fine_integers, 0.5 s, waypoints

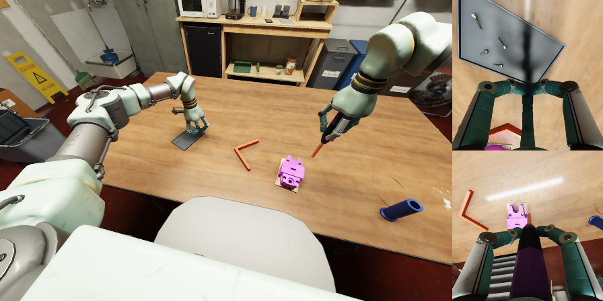R 510 -229 223, 1 2 -100, -70 -72 -2, 26, tips 0 -18 146, 20 12 147, -19 12 146. L 612 269 31, 0 -11 -99, 85 53 -5, 0, tips 0 8 132, 7 -4 132, -6 -3 131. Base. Camera 102 16 559, 61 14 -78, 22 -98 0
50982,-22861,22337,-28929,11750,-70,2594,0,-1775,14595,1952,1229,14669,-1879,1163,14623,61157,26869,3133,14926,26985,-1423,0,0,840,13160,687,-398,13169,-634,-344,13121,0,0,0

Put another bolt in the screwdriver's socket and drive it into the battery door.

50972,-22856,22448,-28926,11750,-65,1118,300,325,13397,-1951,-576,11770,1612,-153,12223,61146,26878,3144,14910,27008,-1434,1565,0,1490,13266,1397,-801,13281,-1375,-809,13255,0,-8,0
